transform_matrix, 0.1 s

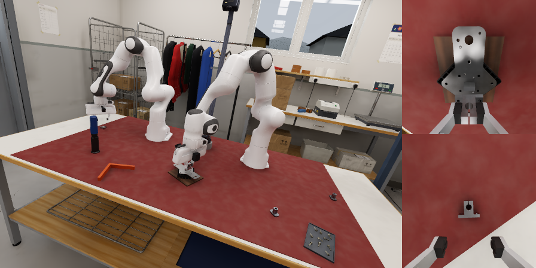R 115 -796 65, 18 24 -95, 80 -60 0, 61. L 421 34 74, 0 0 -100, -90 43 0, 17. Camera 1262 304 576, -90 -25 -35, -31 94 13
right matrix: 0.574 0.799 0.183 0.115 0.760 -0.602 0.244 -0.796 0.305 -0.001 -0.952 0.065; gripper: 0.061
left matrix: -0.429 -0.903 -0.001 0.421 -0.903 0.429 0.004 0.034 -0.003 0.003 -1.000 0.074; gripper: 0.017

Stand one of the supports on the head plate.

left matrix: -0.422 -0.907 -0.001 0.421 -0.907 0.422 0.004 0.034 -0.003 0.003 -1.000 0.071; gripper: 0.000
